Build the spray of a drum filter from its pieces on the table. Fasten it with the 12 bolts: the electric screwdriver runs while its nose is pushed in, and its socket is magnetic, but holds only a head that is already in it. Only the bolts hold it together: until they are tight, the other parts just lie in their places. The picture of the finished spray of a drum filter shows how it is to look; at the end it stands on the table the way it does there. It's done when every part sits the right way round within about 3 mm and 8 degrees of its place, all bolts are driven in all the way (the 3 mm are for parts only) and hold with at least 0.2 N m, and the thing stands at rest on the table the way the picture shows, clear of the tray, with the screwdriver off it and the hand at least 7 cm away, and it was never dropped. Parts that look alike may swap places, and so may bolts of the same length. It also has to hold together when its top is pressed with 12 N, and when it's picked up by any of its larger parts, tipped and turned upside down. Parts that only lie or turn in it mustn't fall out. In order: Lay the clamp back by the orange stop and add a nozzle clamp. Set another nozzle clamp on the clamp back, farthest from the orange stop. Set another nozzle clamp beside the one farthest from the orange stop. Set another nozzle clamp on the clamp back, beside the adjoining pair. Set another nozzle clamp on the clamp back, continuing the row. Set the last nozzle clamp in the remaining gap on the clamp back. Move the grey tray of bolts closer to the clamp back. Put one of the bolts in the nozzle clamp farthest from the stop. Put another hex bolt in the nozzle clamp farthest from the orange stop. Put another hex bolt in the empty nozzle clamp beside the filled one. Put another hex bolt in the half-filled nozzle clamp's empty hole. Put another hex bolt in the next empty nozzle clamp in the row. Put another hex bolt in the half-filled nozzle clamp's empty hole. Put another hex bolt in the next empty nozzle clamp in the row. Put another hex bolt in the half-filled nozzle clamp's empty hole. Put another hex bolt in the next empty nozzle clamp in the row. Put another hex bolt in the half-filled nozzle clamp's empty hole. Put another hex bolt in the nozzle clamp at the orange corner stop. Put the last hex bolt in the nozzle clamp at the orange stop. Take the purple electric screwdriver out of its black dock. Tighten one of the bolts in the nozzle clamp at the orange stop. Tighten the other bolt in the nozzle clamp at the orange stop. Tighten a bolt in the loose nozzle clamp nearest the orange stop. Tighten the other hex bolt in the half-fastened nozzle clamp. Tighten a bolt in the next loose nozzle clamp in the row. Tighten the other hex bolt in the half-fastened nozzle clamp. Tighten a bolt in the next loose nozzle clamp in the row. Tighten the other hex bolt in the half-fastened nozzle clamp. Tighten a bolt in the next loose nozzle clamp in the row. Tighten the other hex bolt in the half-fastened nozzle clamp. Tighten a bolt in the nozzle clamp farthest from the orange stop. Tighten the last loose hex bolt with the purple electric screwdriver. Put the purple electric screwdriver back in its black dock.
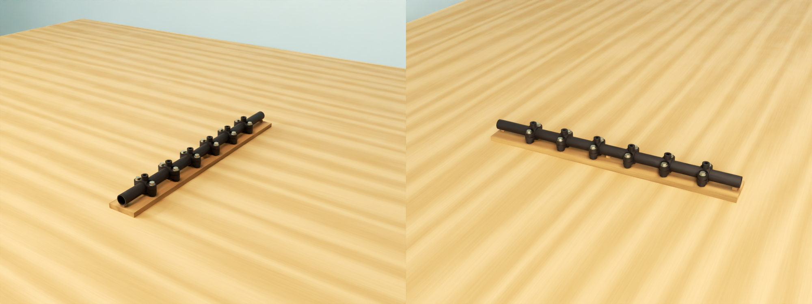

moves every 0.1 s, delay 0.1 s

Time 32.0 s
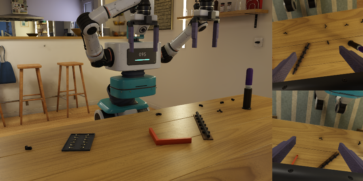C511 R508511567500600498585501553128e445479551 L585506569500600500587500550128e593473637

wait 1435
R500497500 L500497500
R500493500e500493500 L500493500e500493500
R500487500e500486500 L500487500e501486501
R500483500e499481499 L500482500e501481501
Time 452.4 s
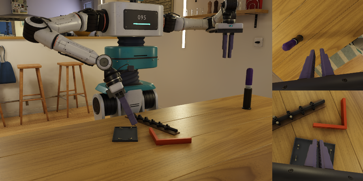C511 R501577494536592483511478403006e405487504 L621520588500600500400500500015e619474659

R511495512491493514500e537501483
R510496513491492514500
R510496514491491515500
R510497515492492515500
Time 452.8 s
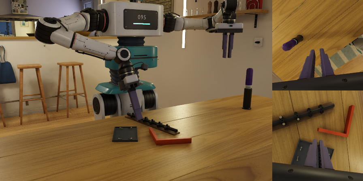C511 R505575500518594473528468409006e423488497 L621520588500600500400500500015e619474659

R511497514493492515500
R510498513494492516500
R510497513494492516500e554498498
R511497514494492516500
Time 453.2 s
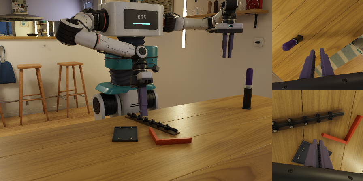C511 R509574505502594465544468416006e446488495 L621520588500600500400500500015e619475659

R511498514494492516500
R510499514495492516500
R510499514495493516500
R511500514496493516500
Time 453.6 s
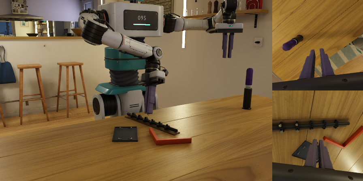C511 R514574511484589457561475425006e468489499 L621520588500600500400500500015e619475659

R511502514496492516500e545501521
R510504513497493516500e545496524
R509506512497493516500e543496527
R507510510498494516500e538500529 Le500497501
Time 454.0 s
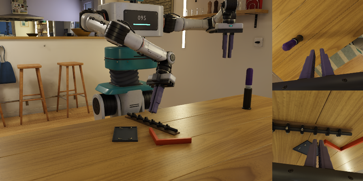C511 R518575517467580449574488433006e488489510 L621520588500600500400500500015e619475659

R505513507498494515500
R503513504499496510500
R501512502500498505500
R500509500
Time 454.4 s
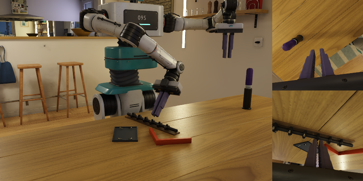C511 R520580520456571445579502439006e497493519 L621520588500600500400500500015e619474659

R500505500
hold
hold
hold
hold
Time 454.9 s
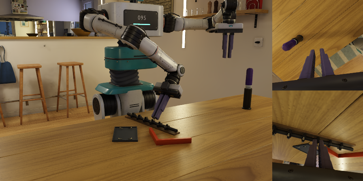C511 R520582520456571445580502439006e497494519 L621520588500600500400500500015e619474659

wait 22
R500501500
hold
R500502500
R499503501
R499503501
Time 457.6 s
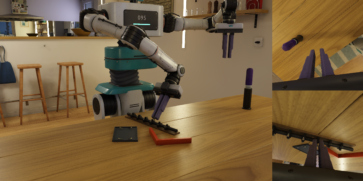C511 R520583520456571445580502439006e497494519 L621520588500600500400500500015e619474659

R500502500
R501502500
R500502500
R500502500
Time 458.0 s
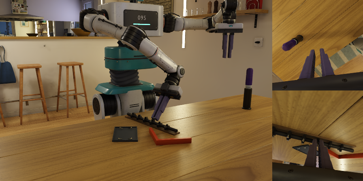C511 R520584520456571445580502439006e497495520 L621520588500600500400500500015e619474659

hold
hold
hold
hold
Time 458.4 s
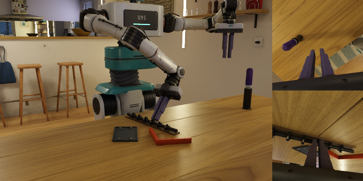C511 R520584520456571445580502439006e497495520 L621520588500600500400500500015e619474659

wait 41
R500501500
R500502500499500501515
R500501500499500501504
R500500500500500500500
hold
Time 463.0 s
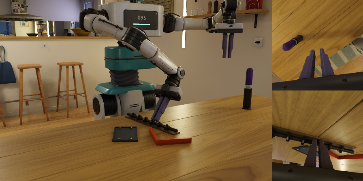C511 R520585520455570444579503439021e498496520 L621520588500600500400500500015e619474659

hold
hold
R501499500
R501495501
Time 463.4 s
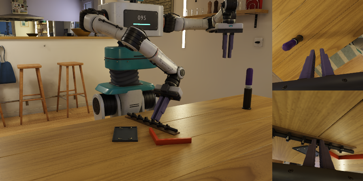C511 R520585520455570444580503439010e498495520 L621520588500600500400500500015e619474659

R501489501499501499503
R498481495497505497500
R494476487496510496500
R487480476494513494500
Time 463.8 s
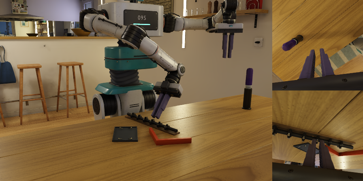C511 R519578519455570445576498435013e496491517 L621520588500600500400500500015e619474659

R482488467492515493500
R479494464492516494500
R478497463492515494500
R478498463491515494500
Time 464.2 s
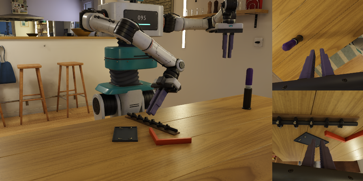C511 R510574502449569448556481419013e486487508 L621520588500600500400500500015e619474659

R478498463491515494500
R479498463491515493500
R480499463490514493500
R480502464490514494500
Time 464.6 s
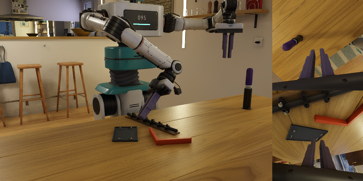C511 R502573488445567451536466413013e477485502 L621520588500600500400500500015e619474659

R481506467491514494500
R484511473491513495500
R487515480492511496500
R493516488494507497500
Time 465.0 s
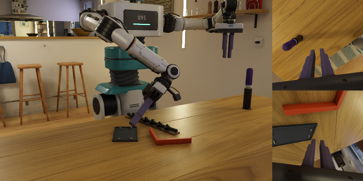C511 R494578473439565454513451414013e473488501 L621520588500600500400500500015e619474659

R497515495497503498500
R500511499
R501506500
R501502500
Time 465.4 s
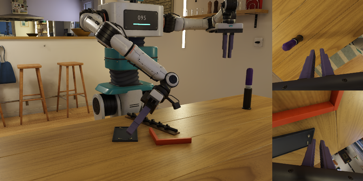C511 R493583472439565454509449415013e473492502 L621520588500600500400500500015e619474659

hold
hold
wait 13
R500501500
R500503500499501500500
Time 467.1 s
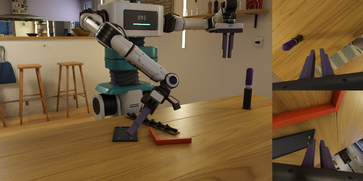C511 R493583472439565454509449415013e473492502 L621520588500600500400500500015e619474659

R500504501
R500505501500501499500
R500504501
R499503501
